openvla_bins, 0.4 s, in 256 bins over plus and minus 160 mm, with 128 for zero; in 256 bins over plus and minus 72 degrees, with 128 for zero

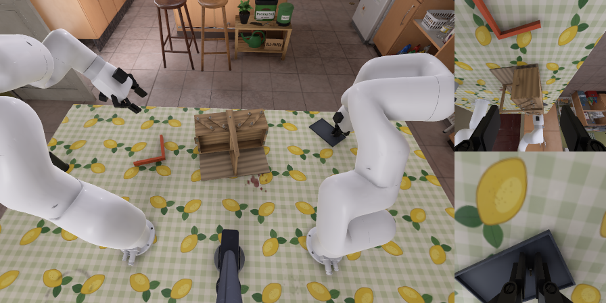R 516 -93 984, 0 55 83, 13 83 -55, 11. L -326 -186 772, 57 47 67, 4 -83 55, 75. Camera 796, 0 -55 -83

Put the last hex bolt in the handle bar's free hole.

128 127 126 128 128 128 0 128 128 128 128 128 128 215
